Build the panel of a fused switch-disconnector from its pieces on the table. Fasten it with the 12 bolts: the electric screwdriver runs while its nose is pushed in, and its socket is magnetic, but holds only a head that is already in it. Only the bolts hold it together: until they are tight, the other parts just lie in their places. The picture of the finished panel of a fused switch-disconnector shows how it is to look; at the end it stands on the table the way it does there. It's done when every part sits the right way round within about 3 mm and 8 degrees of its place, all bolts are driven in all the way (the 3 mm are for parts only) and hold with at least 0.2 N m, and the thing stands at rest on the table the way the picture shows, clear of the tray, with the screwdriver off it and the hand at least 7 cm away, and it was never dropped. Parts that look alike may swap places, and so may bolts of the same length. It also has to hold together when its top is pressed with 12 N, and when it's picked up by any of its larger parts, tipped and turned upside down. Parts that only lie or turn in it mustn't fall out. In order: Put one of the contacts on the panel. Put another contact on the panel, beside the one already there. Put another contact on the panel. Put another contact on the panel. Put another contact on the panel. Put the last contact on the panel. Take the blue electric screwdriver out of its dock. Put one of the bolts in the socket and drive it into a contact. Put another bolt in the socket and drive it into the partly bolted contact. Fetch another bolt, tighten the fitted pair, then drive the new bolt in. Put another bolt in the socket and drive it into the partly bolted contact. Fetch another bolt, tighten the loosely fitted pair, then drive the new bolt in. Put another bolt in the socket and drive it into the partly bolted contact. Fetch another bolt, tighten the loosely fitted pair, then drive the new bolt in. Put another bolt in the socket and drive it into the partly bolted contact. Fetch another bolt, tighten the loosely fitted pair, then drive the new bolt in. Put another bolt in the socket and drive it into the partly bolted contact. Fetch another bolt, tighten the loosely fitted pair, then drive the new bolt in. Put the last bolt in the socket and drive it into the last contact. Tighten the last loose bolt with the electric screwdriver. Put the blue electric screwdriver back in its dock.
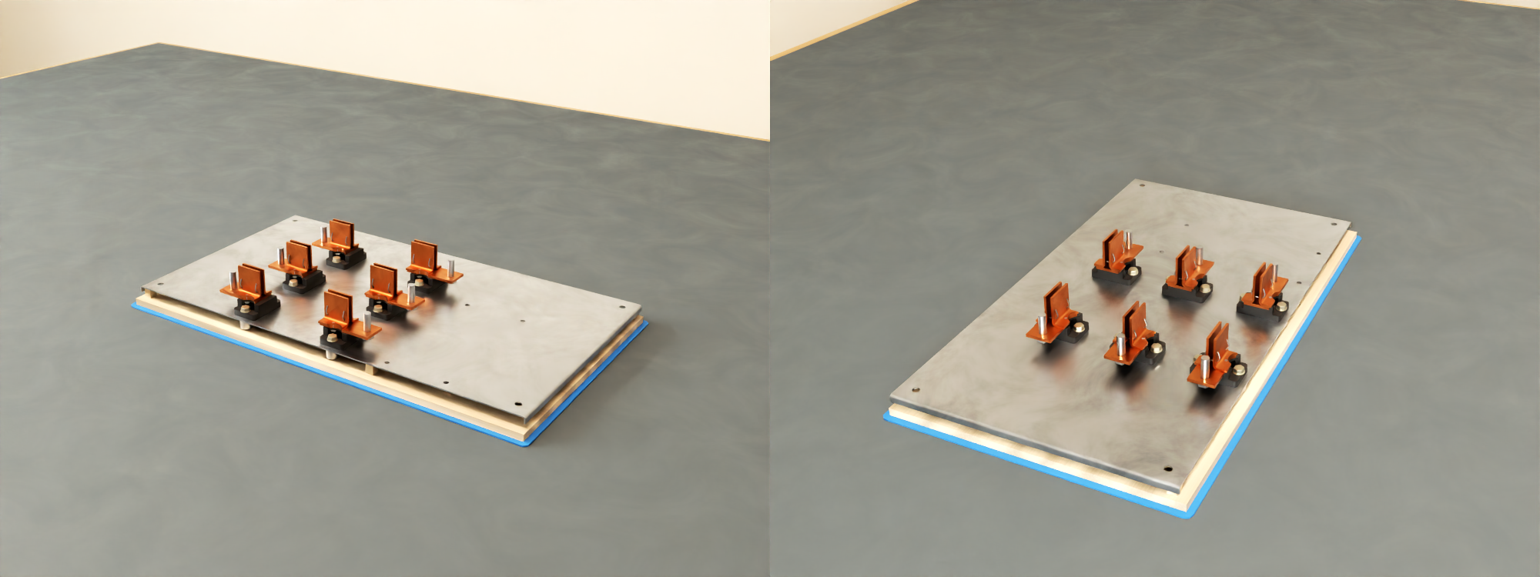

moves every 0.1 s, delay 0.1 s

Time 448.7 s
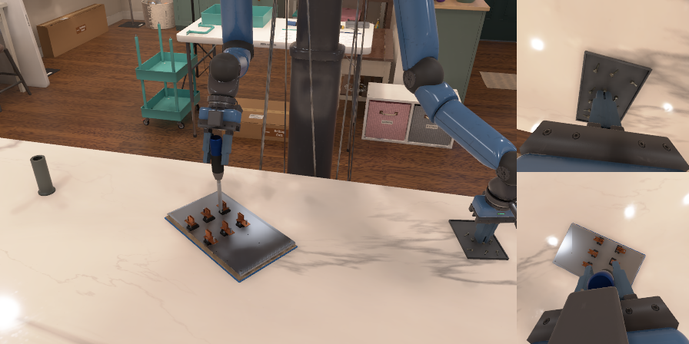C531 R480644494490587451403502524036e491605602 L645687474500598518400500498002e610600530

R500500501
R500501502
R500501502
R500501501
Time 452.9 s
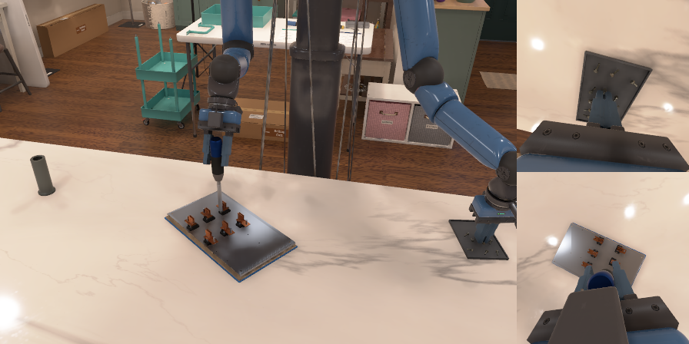C531 R480645495490587451403502524036e491605602 L645687474500598518400501498003e610600530

L499500500
L499493500
R500500501 L499484501
L492479502498503503500
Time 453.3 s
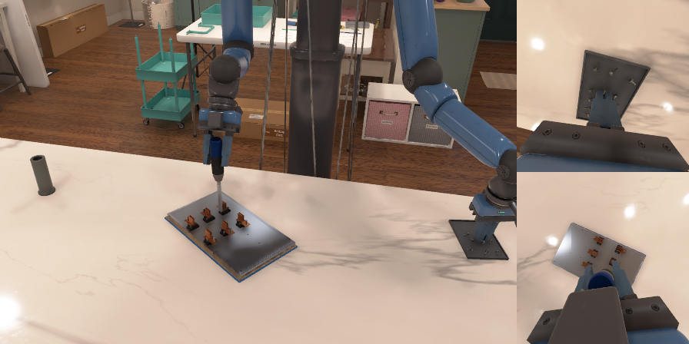C531 R480645494490587451403502524036e491605602 L644685474500598518400501498003e610601531

R500500501 L481479504496507506500
R500500501 L466486507493512509500
R501500501 L453493508490517513500
L446497509488519515500
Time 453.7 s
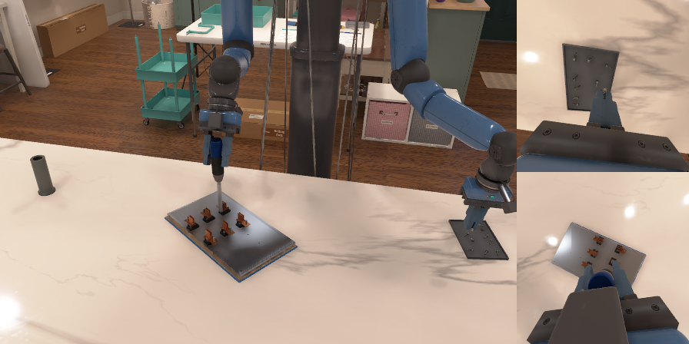C531 R480645495490587451403502524036e491605603 L634677476492599510401491512003e605604539

R499500501 L445497509488519516500
L445496510488519516500
R498500501 L444495510488519515500
R499499500 L444495510488519515500
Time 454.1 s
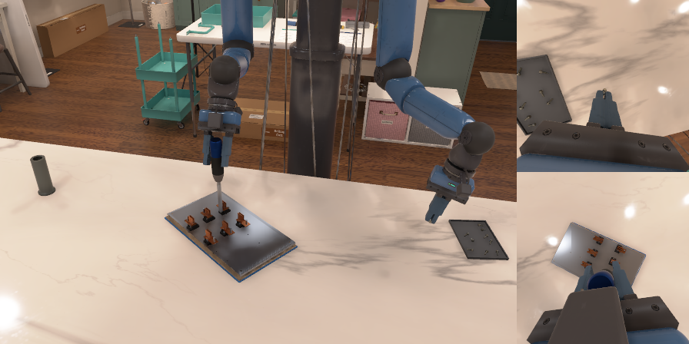C531 R479645495490587451403502524036e491605603 L610676480471596498413475542003e597607553

R501500499 L444494511488520516500
L444493511488520516500
R502500498 L443492511488519516500
R501500499 L443492511488519516500
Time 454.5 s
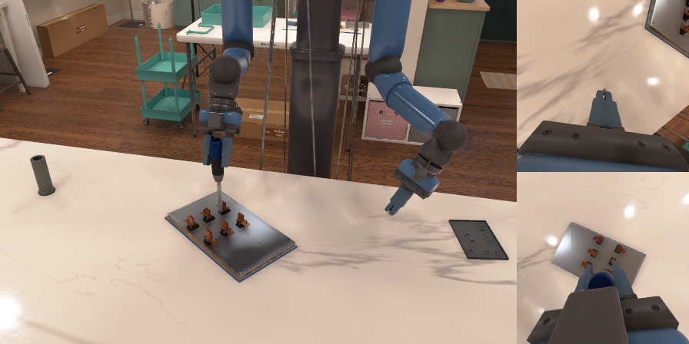C531 R480645495490587451403502524036e491605602 L585673485450586494436468570003e594607563

R500500501 L444492512488519516500
R500500502 L445493513488519516500
R500501502 L445493513488519516500
L446493512488520516500
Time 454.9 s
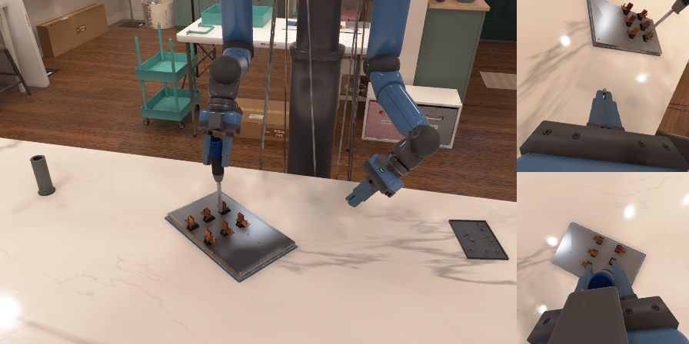C531 R480645495489586451403502524036e491605603 L564670490432574496462470588003e593607569

R500501499 L447492512488520516500
L447492513488519516500
L448493514488518516500
R500501499 L453494513489517514500
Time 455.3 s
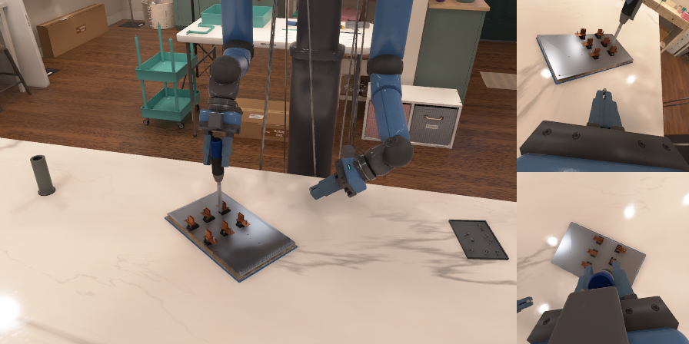C531 R480645495489587451403502524036e491605603 L541667495418557507496482598003e595607566

L460495511491515512500
L470497508493511509500
L479498506495508506500
R500500500 L489499503
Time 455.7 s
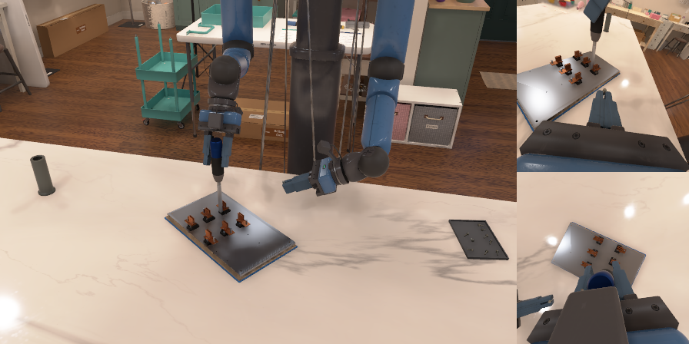C531 R480645495490587451403502524036e491605602 L522665501412543519521499598003e594607560

hold
L500500500500500501500
hold
hold
